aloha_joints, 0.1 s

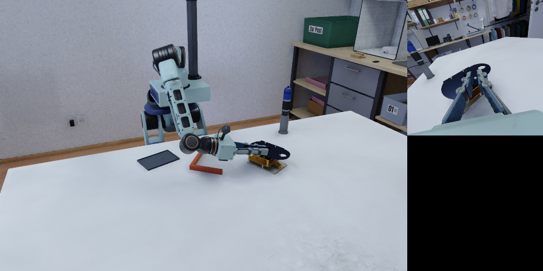R joints 22 74 17 73 67 72 38, 646 154 85, 16 97 -20, 99 -16 1, 14. Torso joints 315. Base. Camera 1581 -430 663, -85 32 -43, 35 93 -1
[0.384, 1.285, 0.301, 1.268, 1.163, 1.253, 0.661, 0.10, 0.315, 0.000, 0.000, 0.000]

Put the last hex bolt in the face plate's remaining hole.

[0.387, 1.280, 0.300, 1.271, 1.162, 1.256, 0.663, 0.10, 0.315, 0.000, 0.000, 0.000]
